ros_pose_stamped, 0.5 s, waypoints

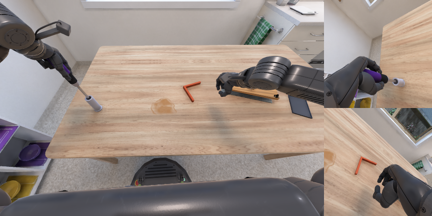R 433 -298 163, -1 0 -100, 100 0 -1, 1, tips 17 35 106, 18 59 107, 6 43 74, -10 40 66, -21 39 60. L 481 357 259, -7 2 -100, -88 -48 6, 23, tips 14 -26 124, 23 -64 125, 6 -65 125, -10 -43 56, -22 -42 51. Base. Head -3 53. Camera 105 -4 562, 54 -4 -84, -6 -100 0
right_pose: {position: {x: 0.4330, y: -0.2982, z: 0.1627}, orientation: {x: -0.708, y: -0.706, z: 0.002, w: 0.002}}
right_gripper: {position: 0.0012}
right_thumb: {thumb_x: 0.0175, thumb_y: 0.0348, thumb_z: 0.1062}
right_index: {index_x: 0.0183, index_y: 0.0588, index_z: 0.1075}
right_middle: {middle_x: 0.0061, middle_y: 0.0433, middle_z: 0.0741}
right_ring: {ring_x: -0.0095, ring_y: 0.0403, ring_z: 0.0655}
right_little: {little_x: -0.0214, little_y: 0.0393, little_z: 0.0597}
left_pose: {position: {x: 0.4806, y: 0.3570, z: 0.2592}, orientation: {x: 0.859, y: -0.510, z: -0.036, w: 0.011}}
left_gripper: {position: 0.0228}
left_thumb: {thumb_x: 0.0145, thumb_y: -0.0263, thumb_z: 0.1240}
left_index: {index_x: 0.0234, index_y: -0.0636, index_z: 0.1248}
left_middle: {middle_x: 0.0064, middle_y: -0.0645, middle_z: 0.1252}
left_ring: {ring_x: -0.0104, ring_y: -0.0430, ring_z: 0.0564}
left_little: {little_x: -0.0218, little_y: -0.0417, little_z: 0.0510}
base: {forward: 0.0000, left: 0.0000, turn_left: 0.000}
head: {pan: -0.059, tilt: 0.922}

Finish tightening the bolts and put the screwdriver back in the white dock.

right_pose: {position: {x: 0.4331, y: -0.2982, z: 0.1627}, orientation: {x: -0.708, y: -0.706, z: 0.002, w: 0.002}}
right_thumb: {thumb_x: 0.0176, thumb_y: 0.0349, thumb_z: 0.1060}
right_index: {index_x: 0.0181, index_y: 0.0590, index_z: 0.1075}
right_middle: {middle_x: 0.0061, middle_y: 0.0432, middle_z: 0.0735}
right_ring: {ring_x: -0.0095, ring_y: 0.0404, ring_z: 0.0651}
right_little: {little_x: -0.0213, little_y: 0.0393, little_z: 0.0598}
left_pose: {position: {x: 0.4797, y: 0.3563, z: 0.2113}, orientation: {x: 0.859, y: -0.510, z: -0.035, w: 0.011}}
left_gripper: {position: 0.0075}
left_thumb: {thumb_x: 0.0162, thumb_y: -0.0513, thumb_z: 0.1160}
left_index: {index_x: 0.0218, index_y: -0.0537, index_z: 0.1214}
left_middle: {middle_x: 0.0062, middle_y: -0.0527, middle_z: 0.1204}
left_ring: {ring_x: -0.0102, ring_y: -0.0421, ring_z: 0.0560}
left_little: {little_x: -0.0214, little_y: -0.0418, little_z: 0.0510}
base: {forward: 0.0000, left: 0.0001, turn_left: 0.000}
